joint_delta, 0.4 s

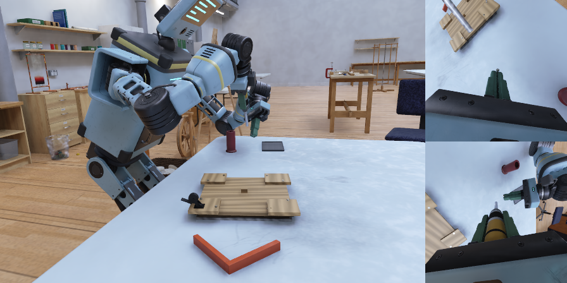R joints 99 45 -46 111 -77 93 -117, 470 -152 249, -3 54 -84, 0 84 54, 30. L joints 67 11 -32 106 64 -96 101, 477 -10 108, -1 -67 -74, -69 54 -48, 2. Torso joints 365. Base. Camera 694 -1209 385, -30 92 -24, 95 30 -4

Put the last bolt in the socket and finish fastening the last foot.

R501500501500501500500471 L465419538492457501848498 B500500500
